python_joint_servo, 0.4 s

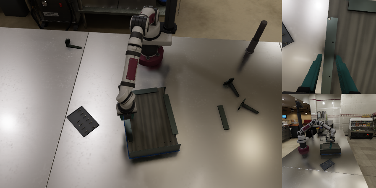R joints 7 52 69 -28 82 -43, 467 -73 98, -17 -5 -99, -24 97 -1, 34. Camera 981 36 1108, -54 -5 -84, -8 100 0
arm.servo_j([0.119, 0.902, 1.196, -0.480, 1.425, -0.742])
arm.gripper.move(0.034)

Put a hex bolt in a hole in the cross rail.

arm.servo_j([0.146, 0.860, 1.187, -0.490, 1.459, -0.724])
